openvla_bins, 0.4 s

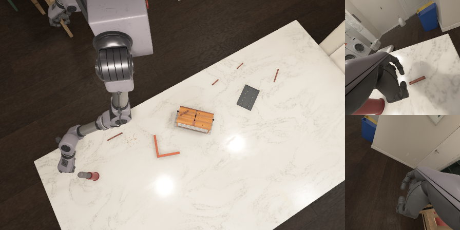R -609 -501 1294, 1 28 96, -98 17 -4, 8, tips 15 30 108, 22 63 109, 5 44 74, -11 40 66, -27 38 60. L -564 276 1287, 0 29 96, 47 -85 25, 8, tips 15 -30 108, 22 -63 110, 5 -43 74, -11 -40 66, -27 -38 59. Base. Camera 1358, 0 -29 -96

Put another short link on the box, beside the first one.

128 128 128 128 128 128 21 128 128 128 128 128 128 128 128 128 128 128 128 128 128 128 123 129 139 128 127 126 21 128 128 128 128 128 128 128 128 128 128 128 128 128 128 128 128 128 128
